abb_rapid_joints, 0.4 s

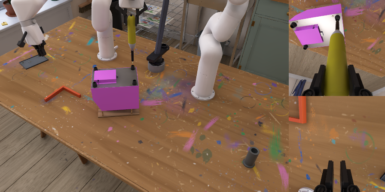R joints -60 -7 28 135 20 61 -51, 410 -485 164, 2 28 -96, 12 -95 -27, 10. L joints 59 -19 3 103 -15 95 -90, 293 39 438, 25 13 -96, -50 87 -1, 33. Camera 1132 648 928, -63 -41 -66, -55 84 1
T_ROB_R: MoveAbsJ [-59.7,-7.3,27.8,134.7,20.0,60.8,-50.7], vmax, fine, tool0;
T_ROB_R: g_MoveTo 10.0;
T_ROB_L: MoveAbsJ [58.5,-18.6,2.9,102.8,-15.4,95.2,-90.3], vmax, fine, tool0;
T_ROB_L: g_MoveTo 33.2;

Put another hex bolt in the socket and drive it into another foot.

T_ROB_R: MoveAbsJ [-62.1,-5.3,27.3,135.4,17.2,55.6,-17.4], vmax, fine, tool0;
T_ROB_L: MoveAbsJ [58.5,-18.5,2.9,102.7,-15.4,95.3,-90.2], vmax, fine, tool0;
T_ROB_L: g_MoveTo 0.0;
